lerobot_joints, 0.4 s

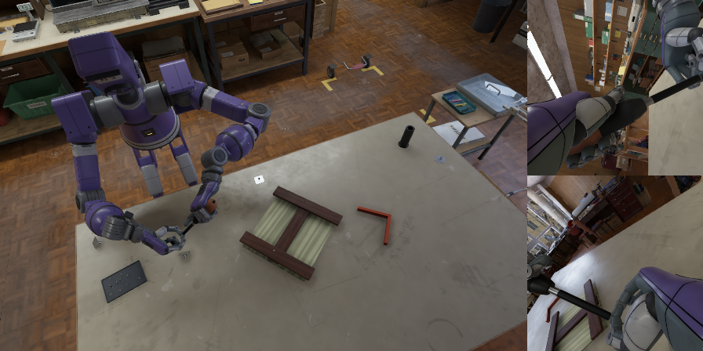R joints 62 19 -25 96 66 -61 58, 563 33 167, -19 92 -33, 95 9 -29, 0, tips 18 40 106, 20 53 108, 6 45 64, -10 43 57. L joints 97 53 -63 113 36 -42 3, 636 132 271, 75 9 -66, -42 83 -37, 0, tips 65 -96 78, 22 -31 75, 5 -27 67, -11 -26 63. Torso joints 383. Base. Camera 1136 154 1119, -58 19 -79, 37 93 -5
{"right_j1.pos": 61.5, "right_j2.pos": 18.7, "right_j3.pos": -25.3, "right_j4.pos": 96.1, "right_j5.pos": 65.7, "right_j6.pos": -60.8, "right_j7.pos": 58.4, "right_grip.pos": 0, "right_thumb_x.pos": 17.8, "right_thumb_y.pos": 40.1, "right_thumb_z.pos": 106.0, "right_index_x.pos": 19.5, "right_index_y.pos": 52.7, "right_index_z.pos": 107.8, "right_middle_x.pos": 6.3, "right_middle_y.pos": 44.6, "right_middle_z.pos": 64.3, "right_ring_x.pos": -10.0, "right_ring_y.pos": 42.9, "right_ring_z.pos": 57.3, "left_j1.pos": 96.6, "left_j2.pos": 53.2, "left_j3.pos": -63.3, "left_j4.pos": 113.2, "left_j5.pos": 35.7, "left_j6.pos": -41.5, "left_j7.pos": 2.7, "left_grip.pos": 0, "left_thumb_x.pos": 65.2, "left_thumb_y.pos": -96.1, "left_thumb_z.pos": 78.0, "left_index_x.pos": 21.5, "left_index_y.pos": -30.8, "left_index_z.pos": 74.5, "left_middle_x.pos": 5.3, "left_middle_y.pos": -26.5, "left_middle_z.pos": 67.2, "left_ring_x.pos": -11.0, "left_ring_y.pos": -26.1, "left_ring_z.pos": 63.0, "t1.pos": 382.8, "forward.pos": 0.0, "left.pos": 0.0, "turn_left.pos": 0.0}

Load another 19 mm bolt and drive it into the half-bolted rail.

{"right_j1.pos": 57.1, "right_j2.pos": 18.4, "right_j3.pos": -25.5, "right_j4.pos": 103.5, "right_j5.pos": 52.0, "right_j6.pos": -55.8, "right_j7.pos": 65.6, "right_grip.pos": 0, "right_thumb_x.pos": 18.1, "right_thumb_y.pos": 43.2, "right_thumb_z.pos": 104.1, "right_index_x.pos": 19.4, "right_index_y.pos": 49.2, "right_index_z.pos": 105.9, "right_middle_x.pos": 6.3, "right_middle_y.pos": 44.8, "right_middle_z.pos": 65.0, "right_ring_x.pos": -10.0, "right_ring_y.pos": 42.9, "right_ring_z.pos": 57.2, "left_j1.pos": 99.0, "left_j2.pos": 50.0, "left_j3.pos": -63.3, "left_j4.pos": 114.0, "left_j5.pos": 35.0, "left_j6.pos": -55.6, "left_j7.pos": 7.2, "left_grip.pos": 0, "left_thumb_x.pos": 64.5, "left_thumb_y.pos": -95.6, "left_thumb_z.pos": 79.4, "left_index_x.pos": 21.6, "left_index_y.pos": -30.7, "left_index_z.pos": 70.9, "left_middle_x.pos": 5.2, "left_middle_y.pos": -29.0, "left_middle_z.pos": 61.5, "left_ring_x.pos": -11.1, "left_ring_y.pos": -29.0, "left_ring_z.pos": 57.7, "t1.pos": 382.8, "forward.pos": 0.0, "left.pos": 0.0, "turn_left.pos": 0.0}
